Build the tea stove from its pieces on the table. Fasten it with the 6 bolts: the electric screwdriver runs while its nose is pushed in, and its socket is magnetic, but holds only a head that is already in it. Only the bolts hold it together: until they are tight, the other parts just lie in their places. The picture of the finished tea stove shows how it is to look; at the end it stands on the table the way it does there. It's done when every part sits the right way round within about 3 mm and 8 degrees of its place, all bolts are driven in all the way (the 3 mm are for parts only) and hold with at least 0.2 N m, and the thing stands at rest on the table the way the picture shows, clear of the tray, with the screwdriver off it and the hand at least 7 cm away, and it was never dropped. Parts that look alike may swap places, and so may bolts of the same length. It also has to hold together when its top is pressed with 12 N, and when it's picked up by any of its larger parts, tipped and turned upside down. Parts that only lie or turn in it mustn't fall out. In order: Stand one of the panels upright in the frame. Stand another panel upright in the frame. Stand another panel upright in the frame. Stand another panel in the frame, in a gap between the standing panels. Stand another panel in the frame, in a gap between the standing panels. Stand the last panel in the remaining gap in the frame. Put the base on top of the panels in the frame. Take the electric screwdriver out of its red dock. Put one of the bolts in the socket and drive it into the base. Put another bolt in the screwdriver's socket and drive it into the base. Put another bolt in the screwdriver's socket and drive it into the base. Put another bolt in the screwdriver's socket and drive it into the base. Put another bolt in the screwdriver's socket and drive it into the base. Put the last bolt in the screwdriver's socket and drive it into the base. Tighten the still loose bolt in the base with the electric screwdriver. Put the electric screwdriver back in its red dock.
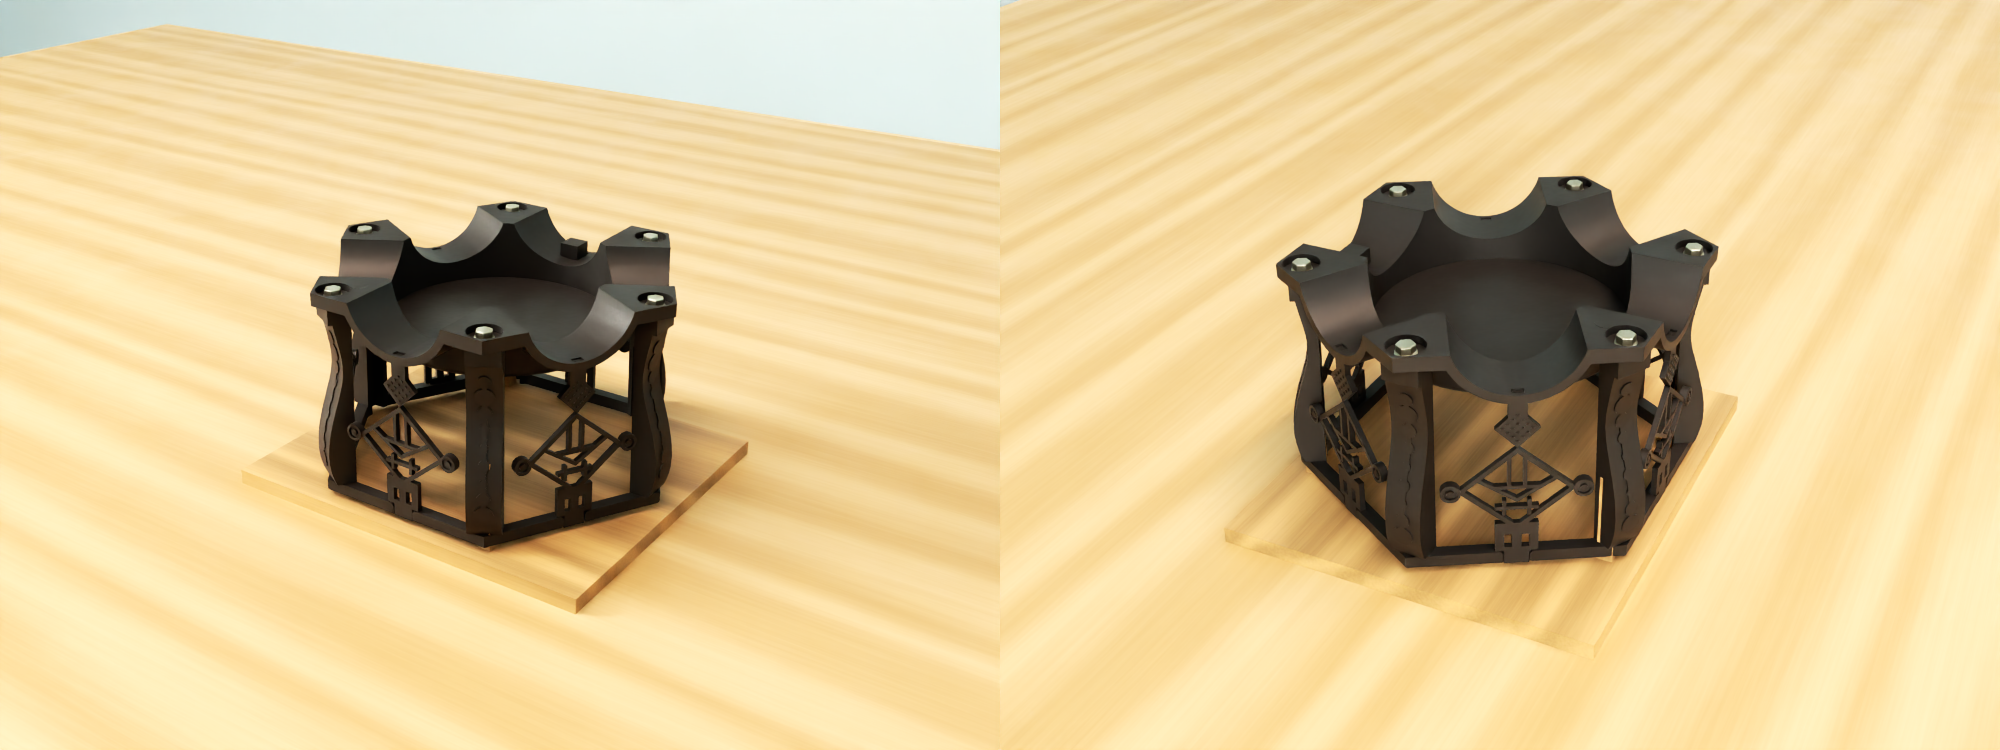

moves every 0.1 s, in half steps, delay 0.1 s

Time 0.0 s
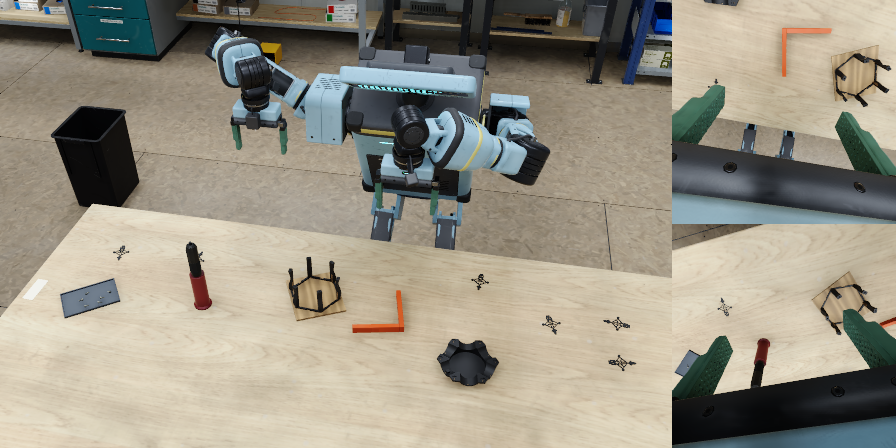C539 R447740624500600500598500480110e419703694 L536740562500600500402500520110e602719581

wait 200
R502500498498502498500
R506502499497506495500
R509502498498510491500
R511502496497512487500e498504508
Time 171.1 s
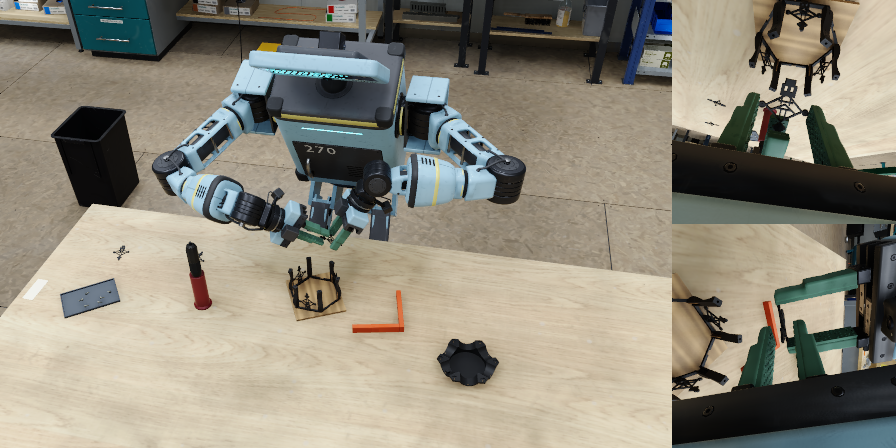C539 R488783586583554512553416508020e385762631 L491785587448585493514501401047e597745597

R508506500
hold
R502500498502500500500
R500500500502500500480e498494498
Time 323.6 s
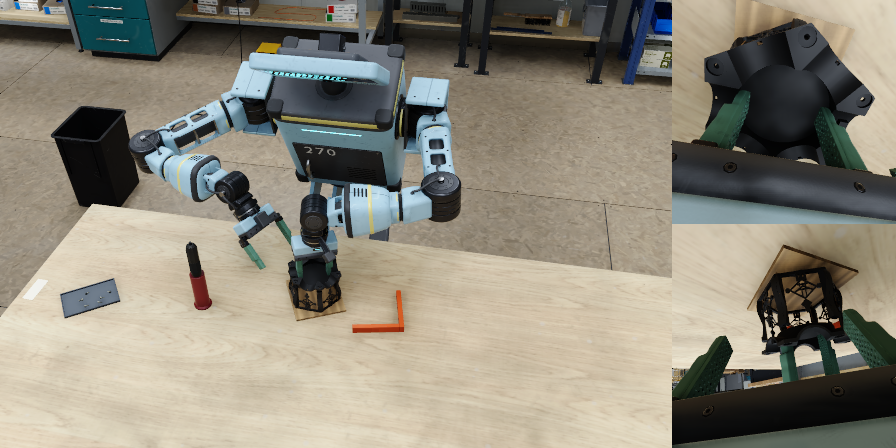C539 R455804593553574460560501580110e361762657 L479811582495600505404496473065e559750587

L500504502
hold
L500498500
hold
hold
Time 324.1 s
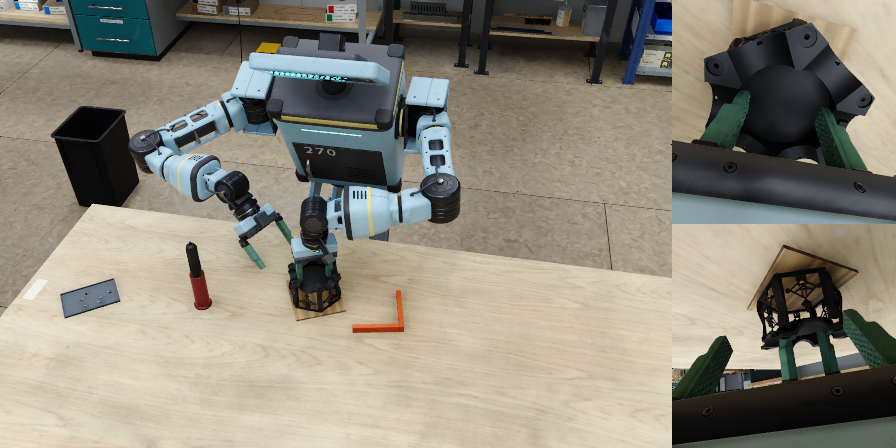C539 R455804593553574460560501580110e361762657 L479812582495600505404496473065e558751587

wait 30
L502496502
L502494502
hold
L500494500
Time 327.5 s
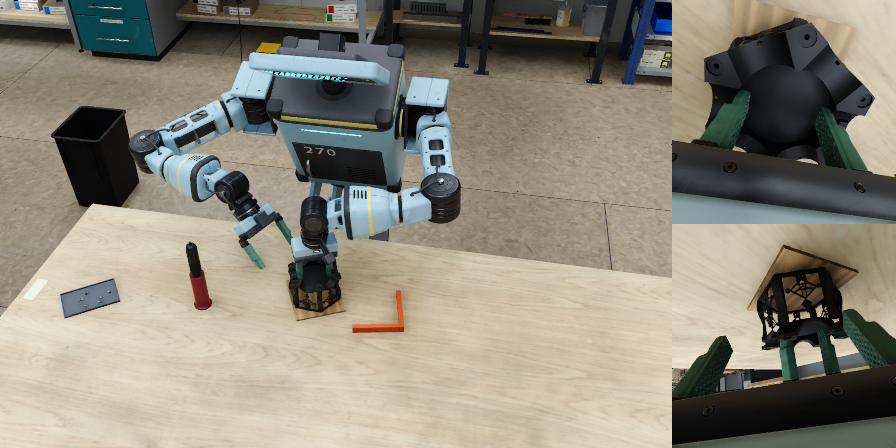C539 R455804593553574460560501580110e361762658 L479812582495600505404496473065e559751587

L500496498
L498498498
L500500500
hold
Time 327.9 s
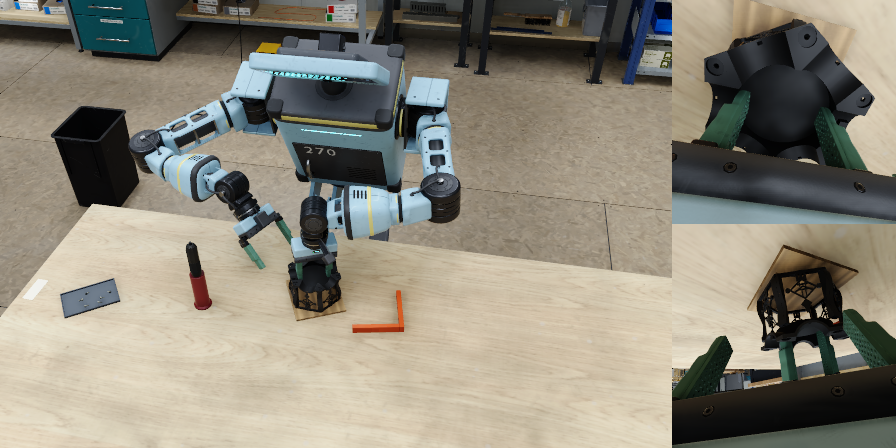C539 R455804593553574460560501580110e361762658 L479812581495600505404496473065e558751587

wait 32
L500496500
L500494500
L498492500
L498490500
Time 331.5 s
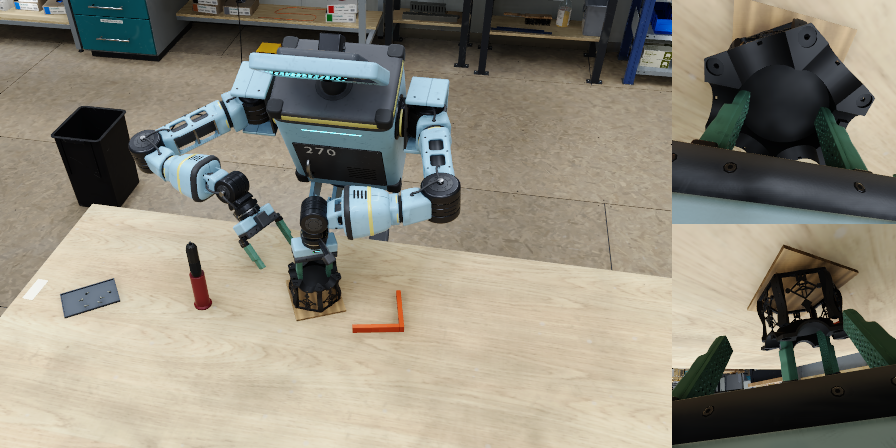C539 R455804593553574460560501580110e361762657 L479812582495600505404496473065e559751587

L500482500
L502470498
L515454497e516470501
L529442496
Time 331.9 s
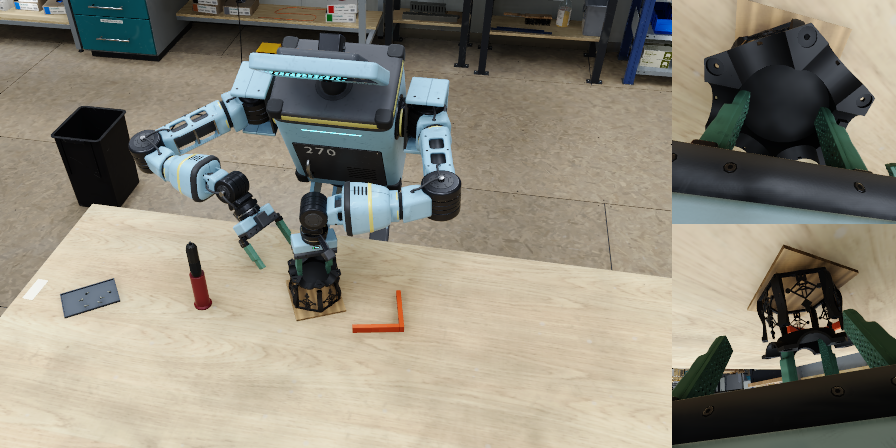C539 R455804593553574460560500580110e361762658 L480807581495600505404496474065e559749587

L549434492
L568438489
L580444486
L589456485
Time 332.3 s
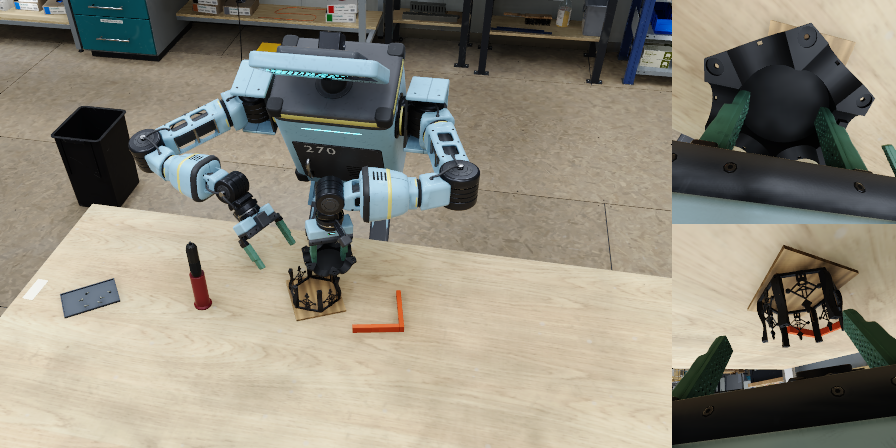C539 R455804593553574460560500580110e361762658 L492794579495600505404496474065e569742587

L593468484
L598476481e586488530
L600484482
L598490481
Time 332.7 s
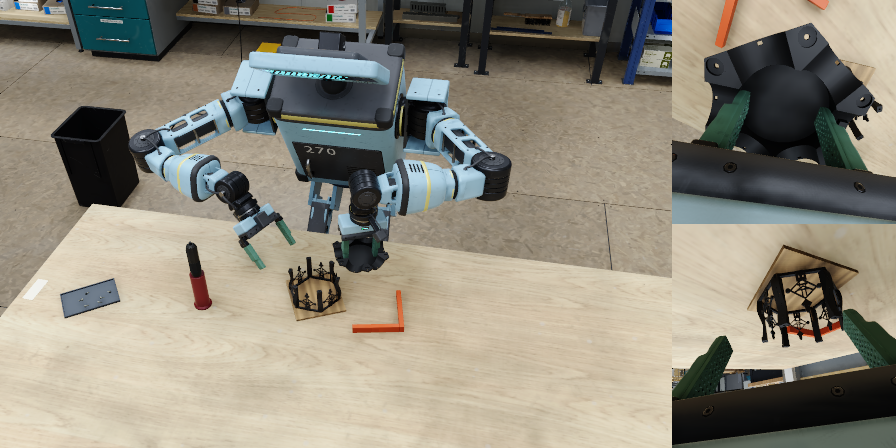C539 R455804593553574460560500580110e361762658 L512788575494600505404496474065e587739592

L590502482
L581514484
L562516488
L540512492
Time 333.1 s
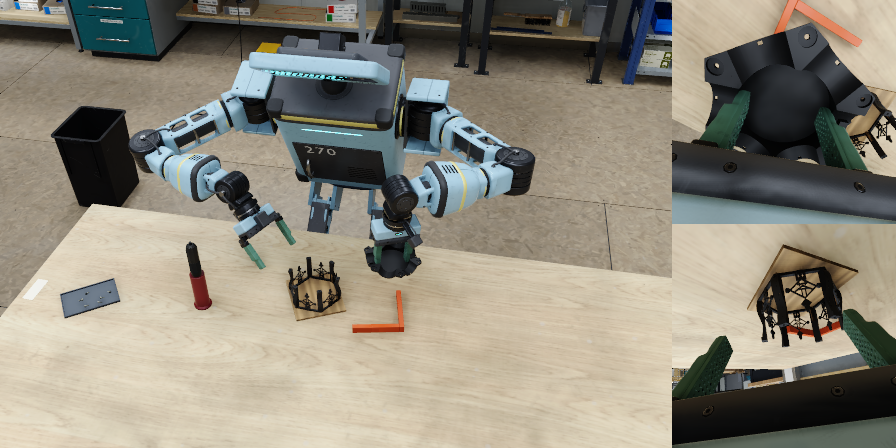C539 R455804593553574460560501580110e361762658 L531790571494600505404496474065e603741600

L521506496
hold
hold
hold
hold
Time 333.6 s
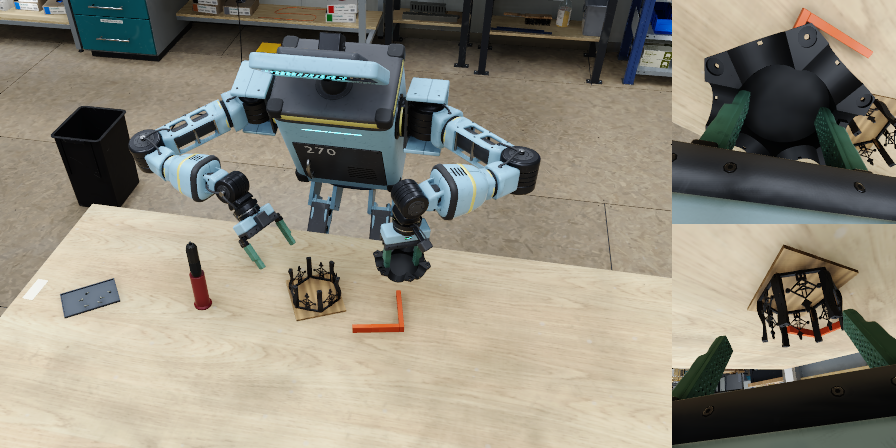C539 R455804593553574460560501580110e361762658 L535792570494600505404496474065e607742603

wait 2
R502500498500498502474
R507500495499492506500
R516502491499482514500
R528502483495472524500 L500498500
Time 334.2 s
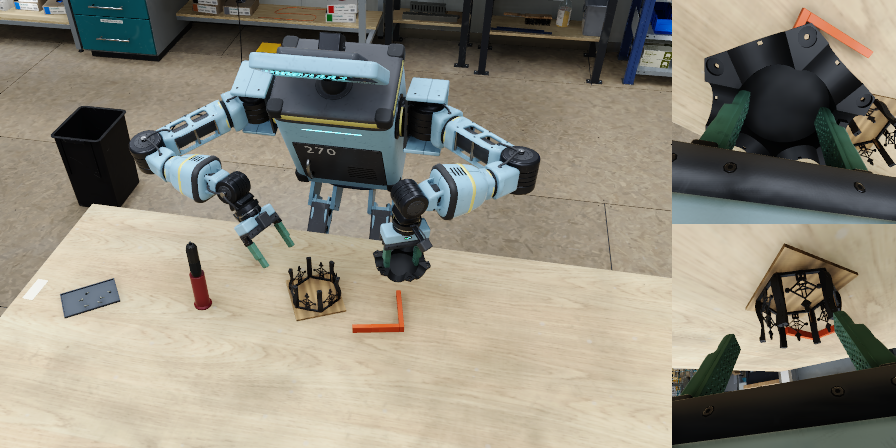C539 R456804592553576462556503583086e362762656 L535792570495600505404496474065e607742603

R540502475494464531500
R547500471493458535500
R549500469492454537500
R549500471492454537500
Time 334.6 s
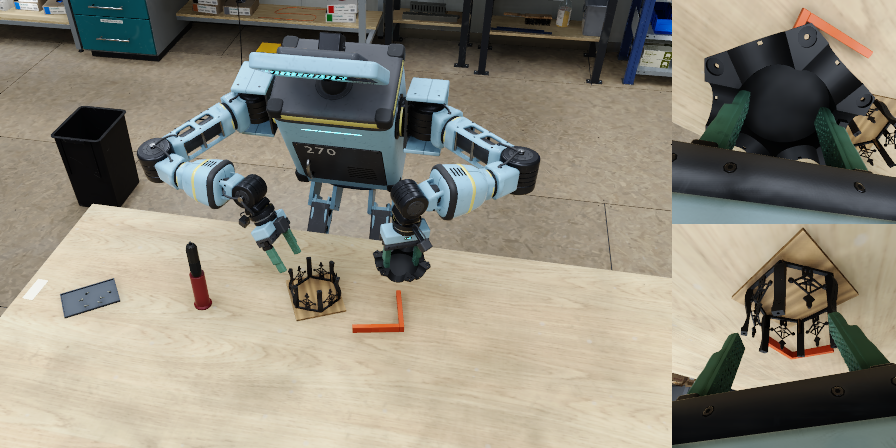C539 R465804586543586472528517595084e372758641 L535792570495600505404496474065e607742603

R549498471494452538500
R548498473497450534500
R548496475502448531500
R546494475504448529500e592466451
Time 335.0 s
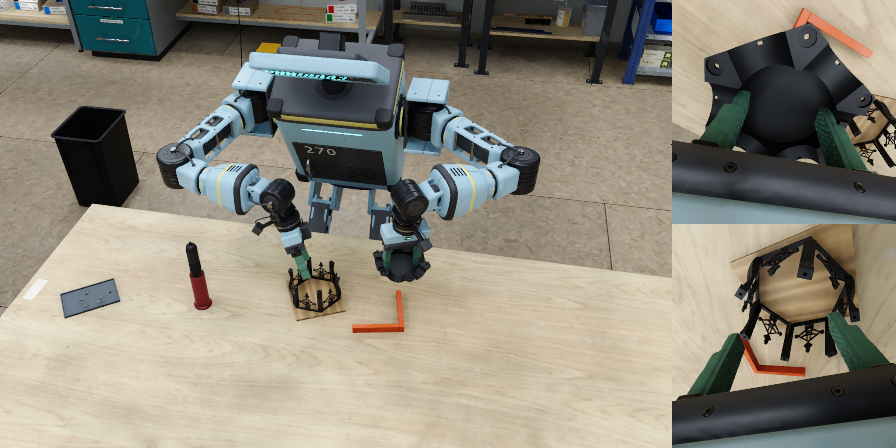C539 R476804580527595483485521597084e390752625 L535792570495600505404496474065e607742603

R544492474504448529500 Le502492502
R542496474507446528500
R540502475507450526500
R533512480506458522500
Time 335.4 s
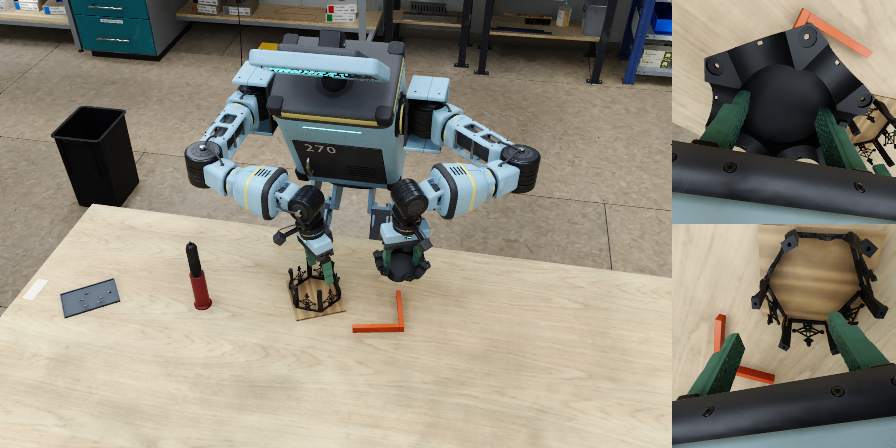C539 R485803574510599496445509583084e411745616 L535792571495600505404496474065e607741603

R522508484501470515500
R512508490500484508500
R505508495499492504500
hold
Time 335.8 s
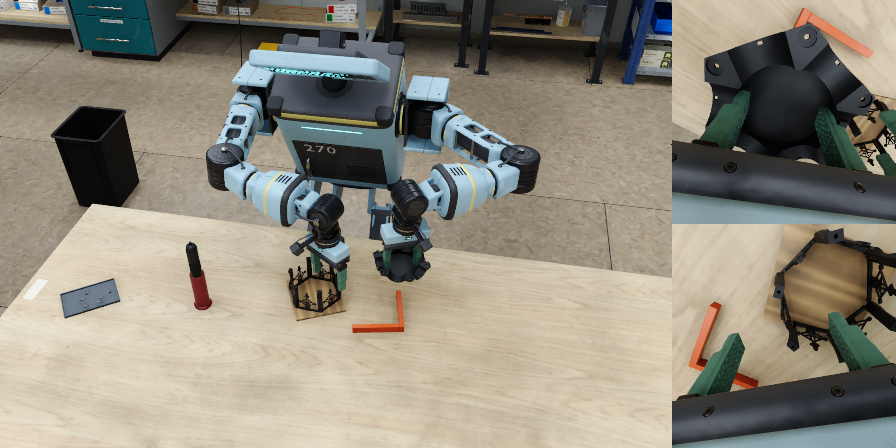C539 R490805571500600500429501571084e424745613 L535792570495600505404496474065e607741603

R500500500500500500500
hold
R500500500
hold
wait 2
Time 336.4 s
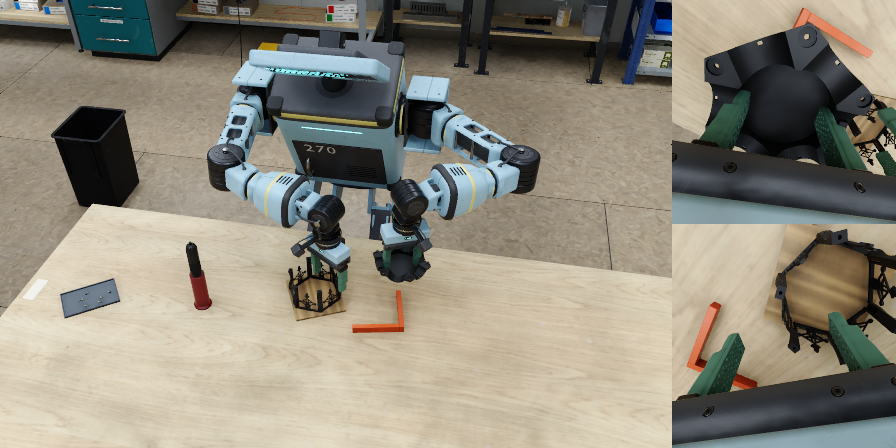C539 R490806571500600499429500570084e425745613 L535792570495600505404496474065e607741603

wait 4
R500504500
R498512500
R500522500
R500528500
R500532500
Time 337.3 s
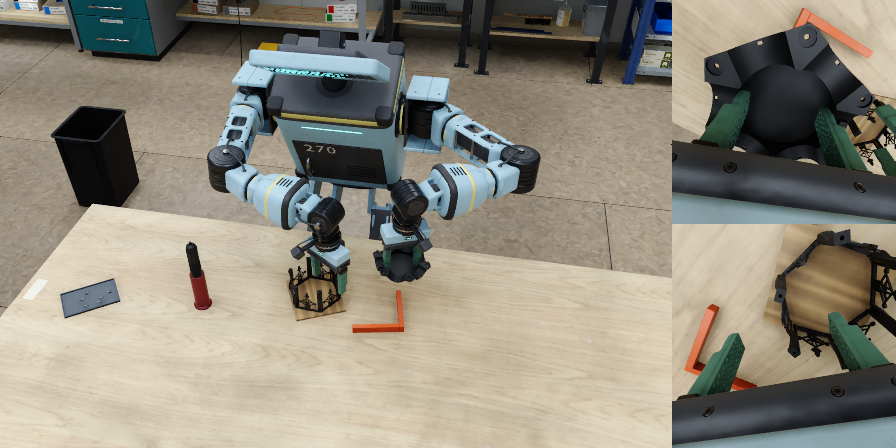C539 R490808571500600500429500570084e425747613 L535792570495600505404496474065e607741603

R500534500
R500532500
R500526500
R500520500
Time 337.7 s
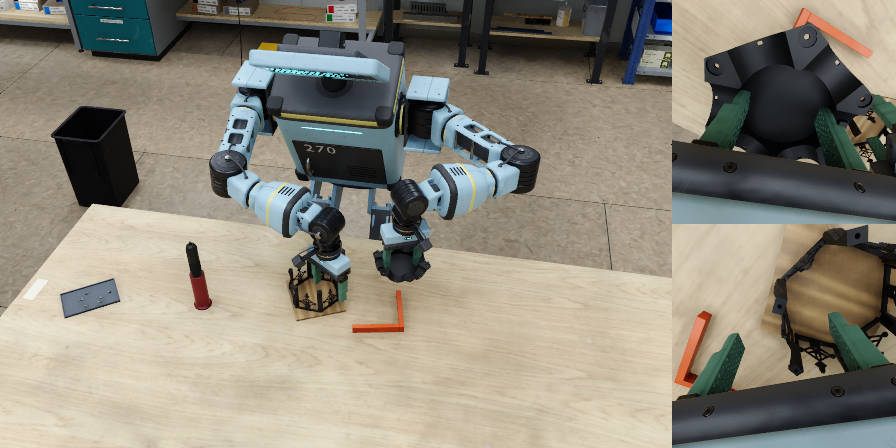C539 R490816571500600500429500570084e426751613 L535792570495600505404496474065e607741603

R500512500
R500506500502500500500
hold
hold
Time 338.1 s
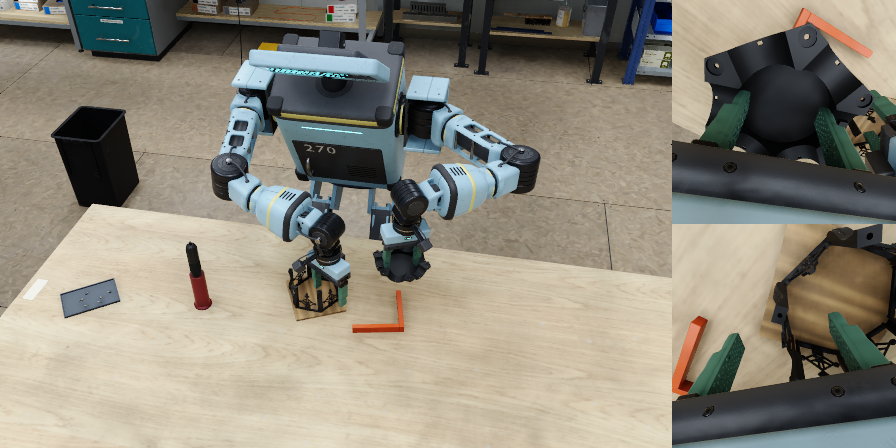C539 R490819571500600500429500570084e426753613 L535792570495600505404496474065e607741603

R500500502500500500460
R500500502500500500460
R500500500500500500460
R500498500500500500460
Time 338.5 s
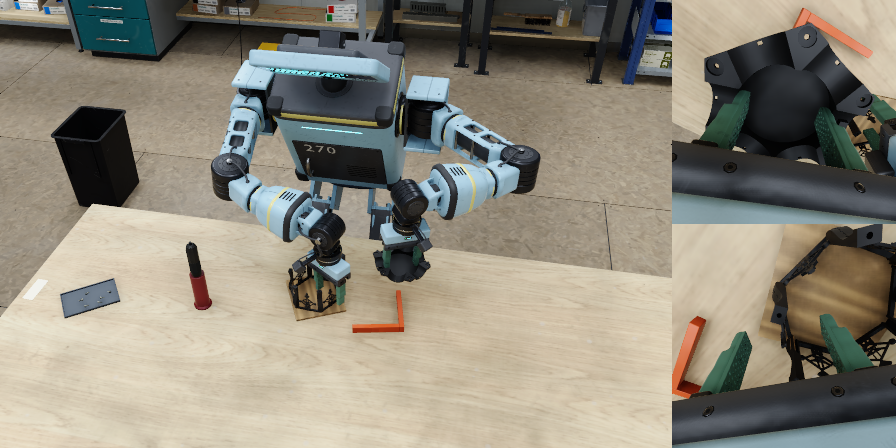C539 R490819571500600500429500570061e426753613 L535792570495600505404496474065e607741603

R500498500500500500461
R500500500
hold
hold
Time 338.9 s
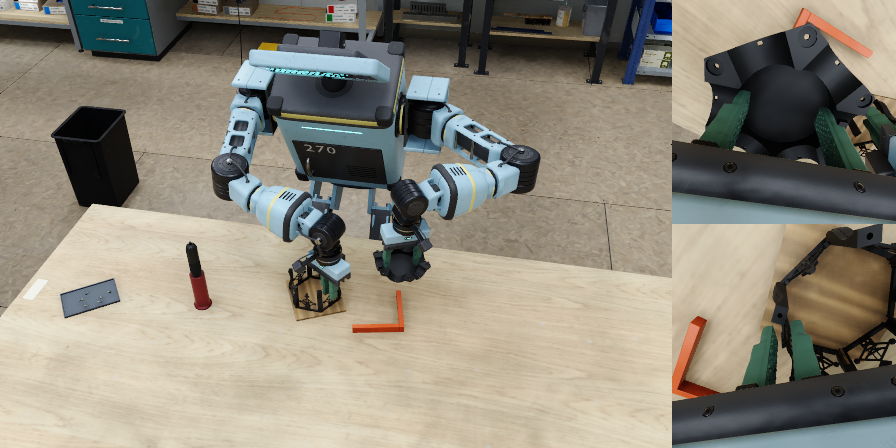C539 R490819571500600500429500570015e426753613 L535792570495600505404496474065e607741603

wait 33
R500498500
R500492500
R500480500
R500464502
R500454502e494468499
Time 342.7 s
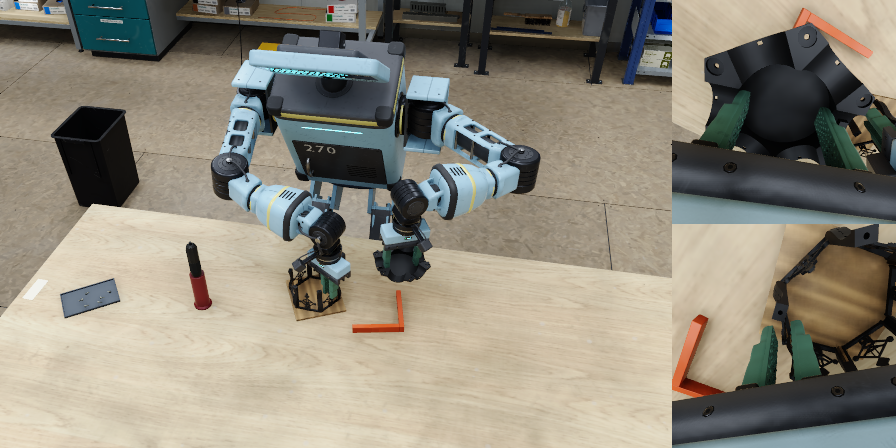C539 R490817571500600500429500570015e426752613 L535792570495600505404496474065e607741603

R500450500
R498454500
R498468500
R498482500
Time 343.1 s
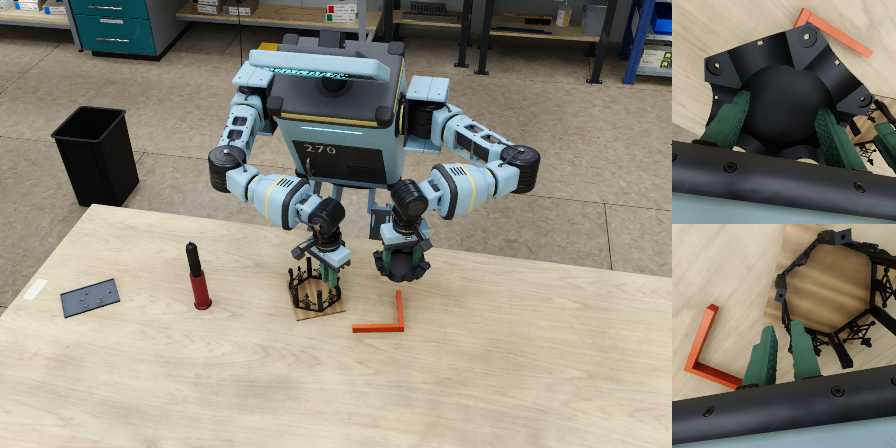C539 R490807571500600500429500570015e425746613 L535792570495600505404496474065e607741603

R500492500
hold
hold
hold
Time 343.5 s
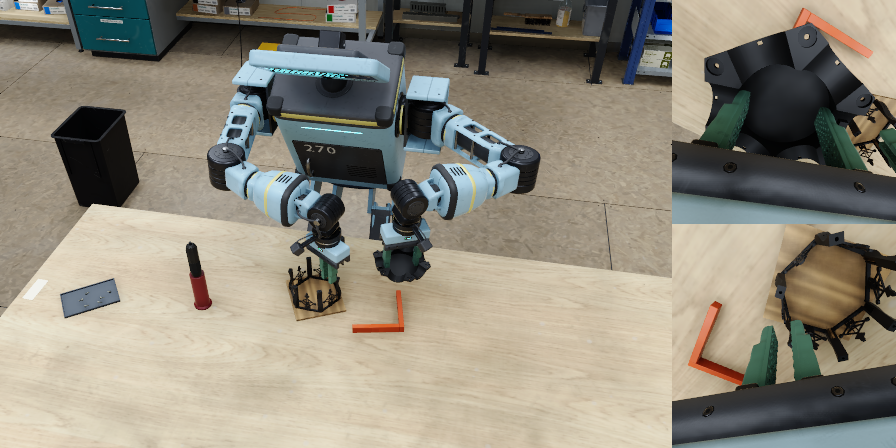C539 R490804571500600500429500570015e425745613 L535792570495600505404496474065e607741603

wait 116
R498500502498502498540 L498494502
R491500504499506494540 L489490504
R480500508500514488540 L474484507
R465502513502528480540 L451478510
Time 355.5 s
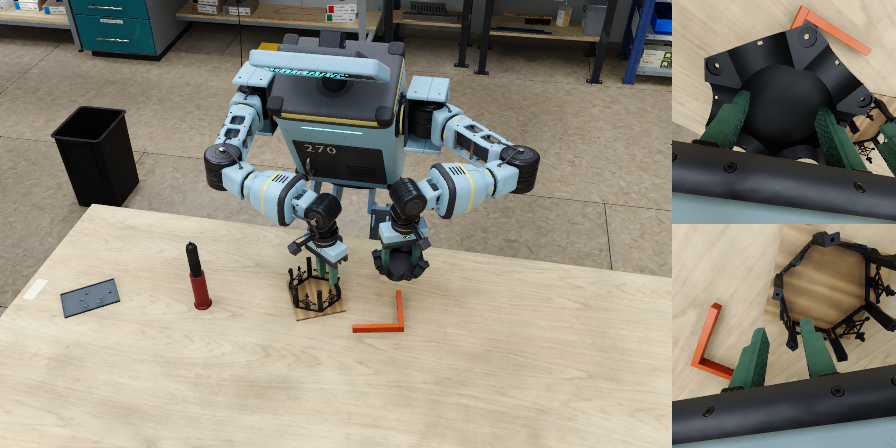C539 R488804571503600500431502573039e423745613 L534791571494600505404496473065e606741603

R452504515502538472540 L430476514498500498500
R441502517503544466540e386524536 L417484518
R437500520506548462535 L410496520498500498500
R437498520508548463500 L406508520496500497500e419492465
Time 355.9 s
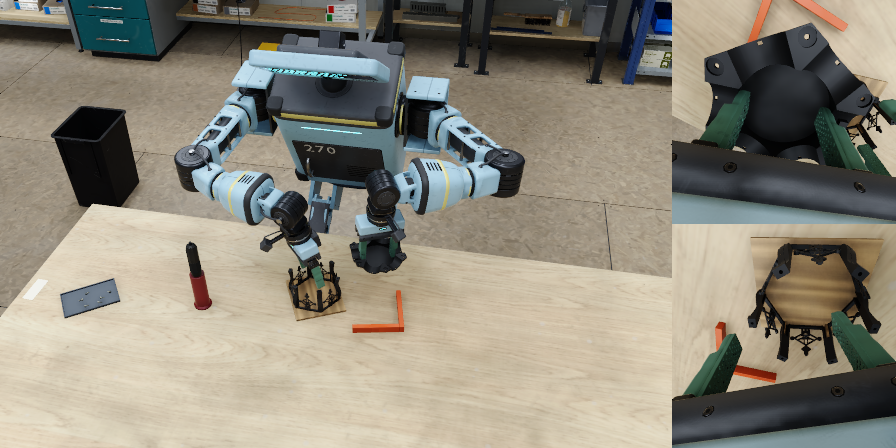C539 R477805575525597497458514590097e403750618 L518788574496600504404497473065e596739596

R435500519512546462500 L405516517496500497500
R437500518514544460500 L409518516
R438504522518542461500 L414526519498500498500
R441496519518538463500 L417534516
